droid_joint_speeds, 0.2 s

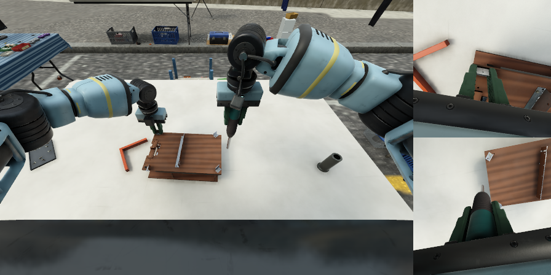R joints 108 24 -80 95 -90 100 71, 486 -83 278, -1 0 -100, 0 100 0, 32. L joints 106 26 -108 64 96 -71 -147, 600 223 96, -2 0 -100, -7 -100 0, 19. Torso joints 459. Base. Camera 156 0 609, 62 0 -78, 0 -100 0

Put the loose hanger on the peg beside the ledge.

[0.00, 0.00, 0.00, 0.00, 0.00, 0.00, 0.00, 1.00, 0.00, -0.02, -0.01, -0.02, 0.01, -0.03, 0.00, 0.92, 0.000, 0.000, 0.000, 0.00]
